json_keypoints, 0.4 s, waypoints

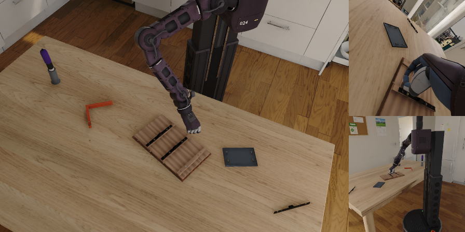R 328 -335 71, 0 0 -100, 96 27 0, 0, tips 15 34 90, 16 44 92, 5 38 53, -9 36 47, -19 35 43. Base. Camera 1005 -803 1208, -54 30 -79, 41 91 6
{"arm": {"points": [328.3, -335.6, 190.6, 318.2, -338.0, 70.6, 337.4, -332.6, 70.5], "thumb": [14.8, 34.2, 90.4], "index": [16.5, 44.3, 91.6], "middle": [5.0, 38.2, 53.1], "ring": [-8.6, 35.9, 47.4], "little": [-18.5, 35.3, 42.8]}, "base": [0.0, 0.0, 0.000]}

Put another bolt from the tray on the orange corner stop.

{"arm": {"points": [326.4, -336.0, 191.1, 316.5, -338.3, 71.1, 335.7, -332.9, 71.0], "thumb": [15.7, 39.1, 88.2], "index": [17.1, 39.5, 88.5], "middle": [5.0, 38.2, 53.0], "ring": [-8.6, 35.9, 47.3], "little": [-18.3, 35.3, 42.8]}, "base": [-91.0, -78.7, 0.002]}
